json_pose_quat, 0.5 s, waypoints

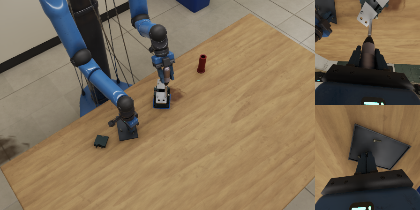R 522 -169 16, -1 5 -100, -100 -5 0, 6. L 532 58 245, 45 -12 -88, 26 96 0, 39. Base. Camera 1242 -577 1359, -45 37 -81, 64 77 -1
{"right": {"position": [0.522, -0.169, 0.016], "rotation": [0.015, -0.723, 0.691, 0.018], "gripper": 0.006}, "left": {"position": [0.532, 0.058, 0.245], "rotation": [0.238, 0.129, 0.962, -0.032], "gripper": 0.039}, "base": [0.000, 0.000, 0.000]}

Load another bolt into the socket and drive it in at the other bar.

{"right": {"position": [0.522, -0.172, 0.014], "rotation": [0.008, -0.723, 0.691, 0.006], "gripper": 0.000}, "left": {"position": [0.531, 0.058, 0.245], "rotation": [0.242, 0.128, 0.961, -0.032], "gripper": 0.001}}
